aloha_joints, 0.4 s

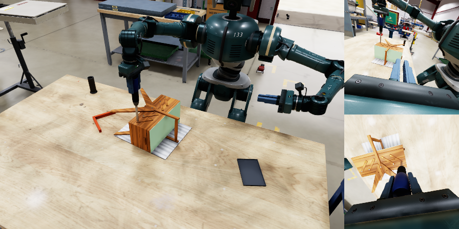R joints 107 23 -99 47 -77 99 -61, 610 -235 337, 0 0 -100, 99 -10 0, 35. L joints 39 79 -46 100 -16 71 -92, 396 249 305, 0 -99 -13, -100 0 0, 9. Torso joints 394. Base. Camera 1315 269 860, -72 -34 -61, -43 90 1
[0.679, 1.377, -0.801, 1.752, -0.276, 1.242, -1.613, 0.08, 1.870, 0.406, -1.727, 0.813, -1.344, 1.732, -1.064, 0.31, 0.394, 0.000, 0.000, 0.000]

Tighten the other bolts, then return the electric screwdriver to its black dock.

[0.679, 1.375, -0.801, 1.750, -0.276, 1.243, -1.613, 0.09, 1.856, 0.410, -1.728, 0.815, -1.340, 1.719, -0.988, 0.01, 0.394, 0.000, 0.000, 0.000]
